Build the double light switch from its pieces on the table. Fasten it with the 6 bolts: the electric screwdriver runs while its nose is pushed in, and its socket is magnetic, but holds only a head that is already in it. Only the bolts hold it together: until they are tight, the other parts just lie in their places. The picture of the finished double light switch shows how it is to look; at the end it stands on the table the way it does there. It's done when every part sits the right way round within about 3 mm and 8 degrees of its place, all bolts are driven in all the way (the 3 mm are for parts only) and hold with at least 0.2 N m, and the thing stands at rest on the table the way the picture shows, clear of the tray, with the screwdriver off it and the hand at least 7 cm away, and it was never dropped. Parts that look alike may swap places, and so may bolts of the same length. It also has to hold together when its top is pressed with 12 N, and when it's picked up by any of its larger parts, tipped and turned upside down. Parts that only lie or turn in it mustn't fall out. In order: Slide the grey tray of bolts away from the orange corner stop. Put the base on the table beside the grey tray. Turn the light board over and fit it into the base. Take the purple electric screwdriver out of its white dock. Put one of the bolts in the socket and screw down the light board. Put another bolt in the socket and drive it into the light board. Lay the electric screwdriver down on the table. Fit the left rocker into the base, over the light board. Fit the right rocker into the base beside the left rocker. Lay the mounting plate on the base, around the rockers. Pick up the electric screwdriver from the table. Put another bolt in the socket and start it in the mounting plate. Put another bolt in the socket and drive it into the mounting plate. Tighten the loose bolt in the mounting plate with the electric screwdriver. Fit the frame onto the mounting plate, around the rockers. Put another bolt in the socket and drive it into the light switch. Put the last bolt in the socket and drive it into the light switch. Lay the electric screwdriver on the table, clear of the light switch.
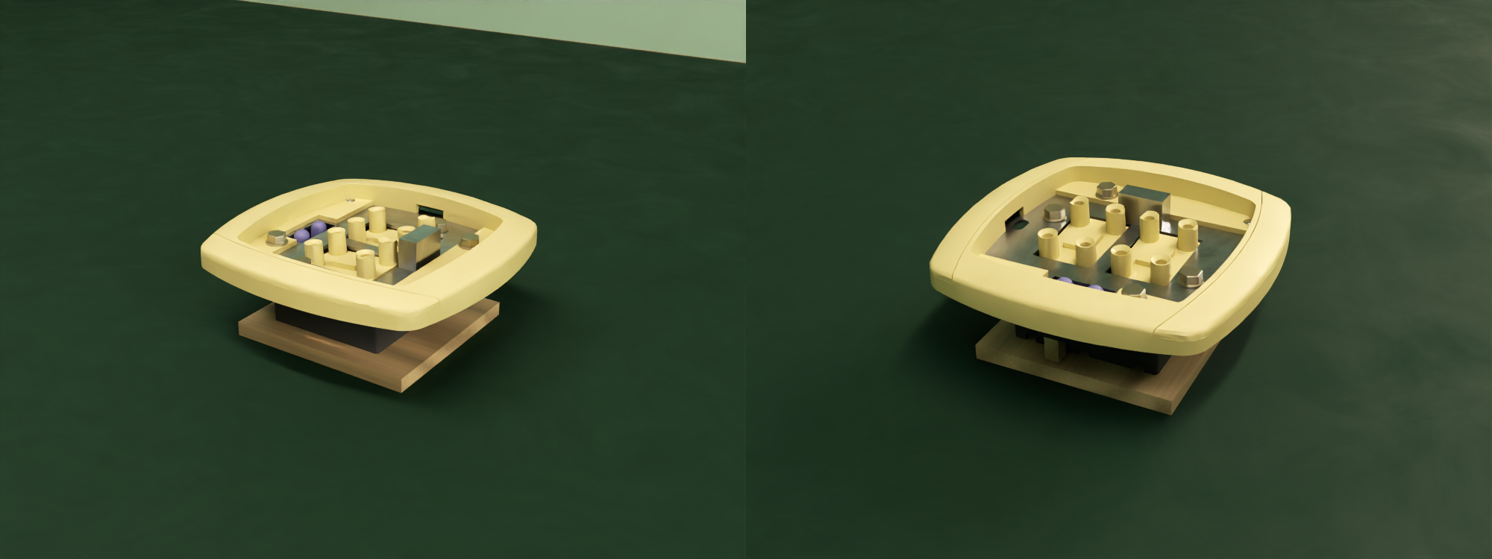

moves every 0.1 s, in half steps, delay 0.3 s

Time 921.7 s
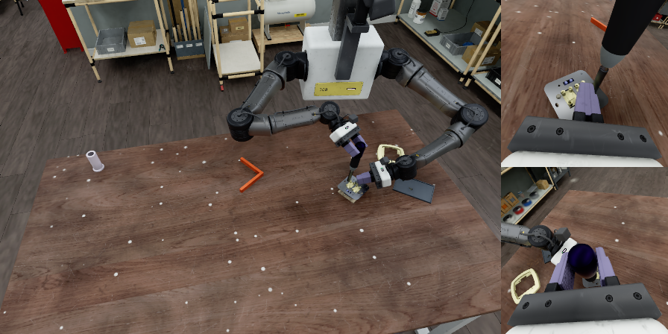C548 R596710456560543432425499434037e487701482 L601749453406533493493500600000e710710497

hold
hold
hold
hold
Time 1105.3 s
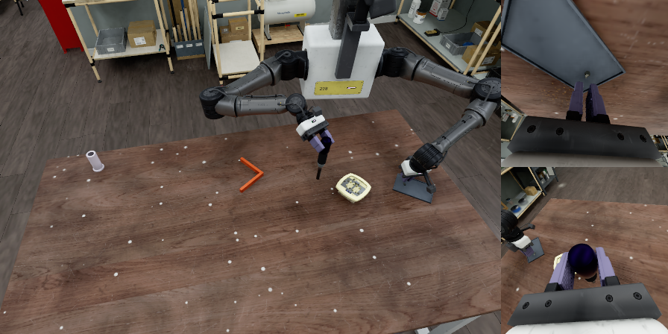C548 R562697449553543427419499441037e460692504 L652757463497597525401501485010e714682497

L499510502
L499506502
hold
hold
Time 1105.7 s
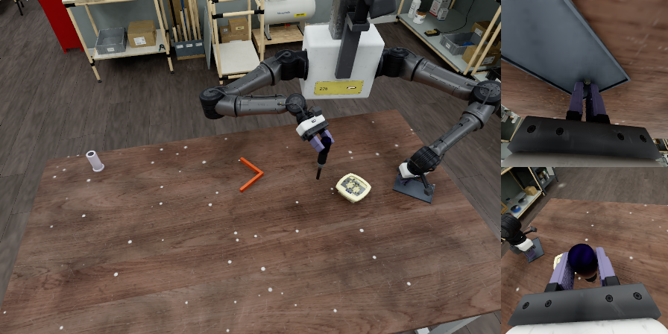C548 R562697449553543427419499441037e460692504 L651761463497597525401501485010e714684497

L500500500500500500491
hold
hold
hold
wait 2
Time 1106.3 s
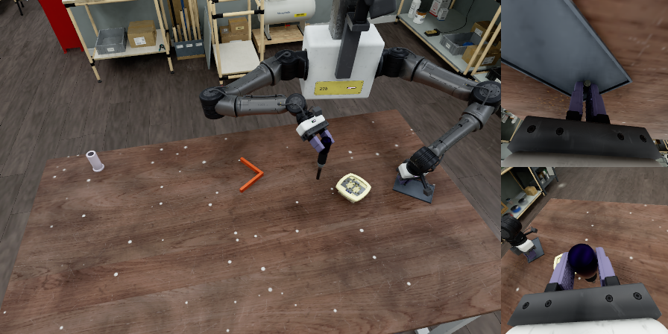C548 R562697449553543427419499441037e460692504 L651762464497597525401501485005e714684497

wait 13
R504498499 L500498500
R511500499 L500492500
R521500500 L501480498496500501500
R535500500500498500500e525496470 L500466494491500502500
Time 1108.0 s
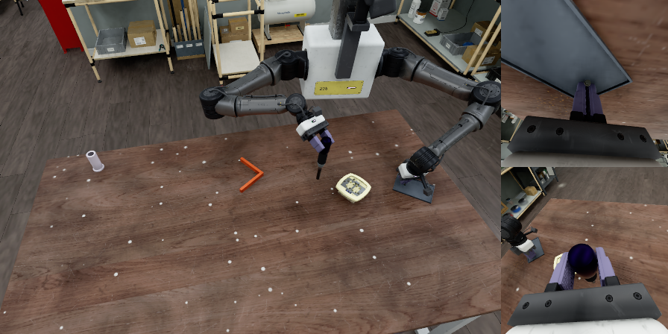C548 R562697449553543427419499441037e460692503 L651761464497597525401501485003e714684497

R552500501 L496460491482500505500e517474520
R561500499500498500500 L491458487469500512500
R567498499 L489460480456500516500
R569504499500496500500 L488476478446502520500
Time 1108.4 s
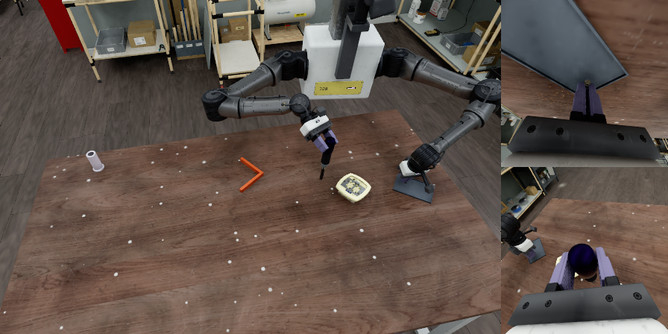C548 R568698449554543427420499440037e466692497 L651757463496598520401499485003e716682500

R568502501 L486482477439504522500
R567502499501496498500 L482486476437506523500
R569500499 L483488474438510526500
R566500501500498500500 L483488474439514524500
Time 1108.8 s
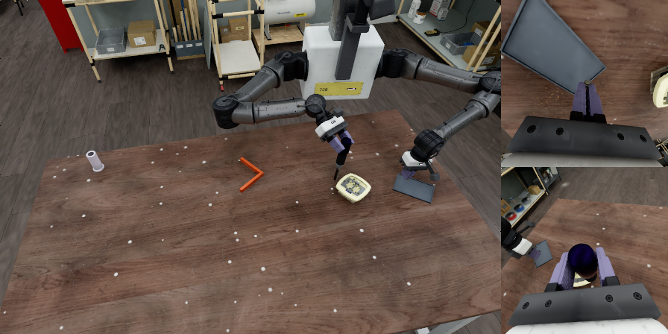C548 R583698449555543428421498438037e479692486 L649749459483598486402482490003e724681509

R568500503498496499500 L481490478439518524500
R566500501 L481490480439522524500
R565502500500498500500e566508473 L482490482441526522500
R567502499500496500500 L482486482442528519500e513560535
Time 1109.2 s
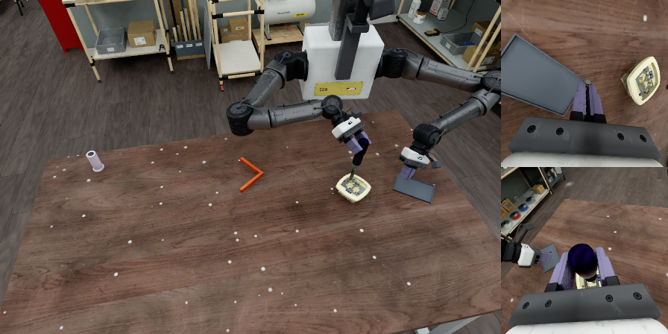C548 R598699449557543430422499437037e492693478 L645747454464577447407465511003e731689518

R561500499 L482484484447530518500
R548498499 L483484487454530514500
R537504500500498500500 L486490490459528511500
R529498502 L486486492460532509500
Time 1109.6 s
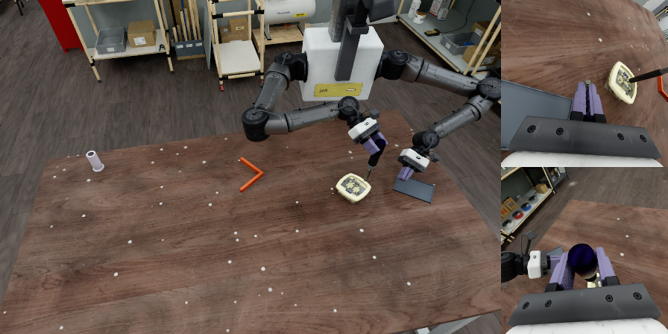C548 R613699449559542431424499435037e506693473 L641743450442542430419463545003e734702525

R521498500 L484486491460536507500
R513498500 L484486489459542505500
R505498497 L484490489458546502500
L482492491461550499500
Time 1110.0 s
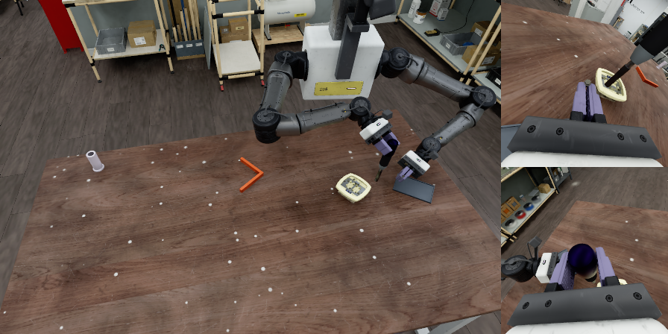C548 R621700449559542432425499434037e513693471 L637741449423516438436476573003e731719531

L479496492464554496500
L482498491467556490500
L483504493471558485500
L483510493477558479500e454478422
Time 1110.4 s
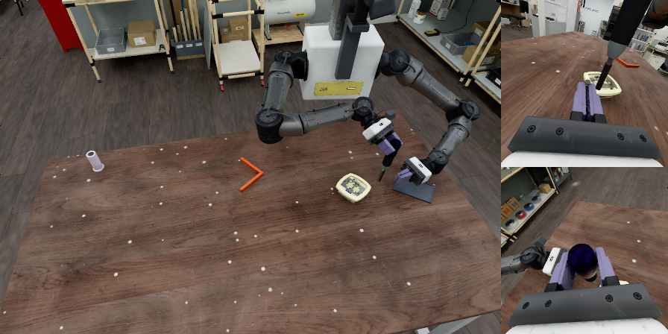C548 R622700449559542432425499434037e514693471 L634739447406501467467501594003e723731526

Re500506500 L483516493483558474500
L485520494488558469500
L487528494493556467500e436464419
L490534493496554463500
